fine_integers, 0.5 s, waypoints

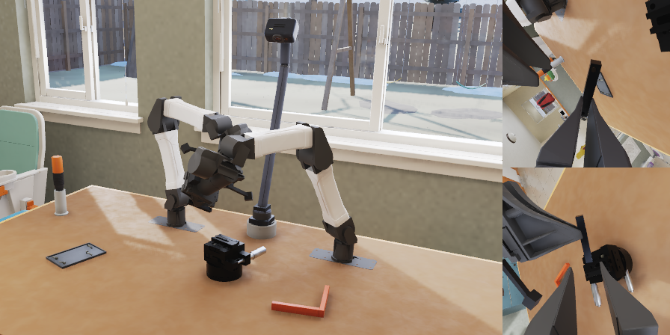R 267 -56 229, 71 25 -66, -30 -74 -60, 34. L 333 -51 210, -22 -81 -55, 73 24 -64, 10. Camera 1555 667 728, -87 -40 -28, -42 91 2
26721,-5591,22919,-23783,7220,-9168,3421,33269,-5064,20987,11983,23025,-13729,972

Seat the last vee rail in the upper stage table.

28097,-16314,24308,-23269,13062,-6002,6624,32450,-3149,18398,17414,21820,-7804,0
